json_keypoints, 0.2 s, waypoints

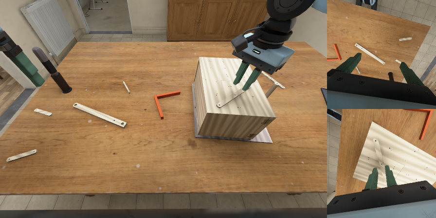R 522 -238 218, -1 1 -100, 83 56 0, 21. L 449 340 293, 0 0 -100, 0 100 0, 110. Base. Camera 207 0 490, 62 0 -78, -1 -100 0
{"right": {"points": [523.0, -239.1, 337.5, 505.1, -249.8, 217.5, 539.3, -226.6, 217.5]}, "left": {"points": [449.3, 339.8, 412.6, 448.9, 404.6, 292.5, 449.3, 274.6, 292.6]}, "base": [0.0, 0.0, 0.000]}

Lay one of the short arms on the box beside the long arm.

{"right": {"points": [523.3, -239.8, 337.2, 505.3, -250.5, 217.3, 539.5, -227.3, 217.2]}, "left": {"points": [449.4, 338.8, 412.7, 449.1, 403.8, 292.8, 449.6, 273.8, 292.7]}, "base": [3.9, -7.9, 0.000]}
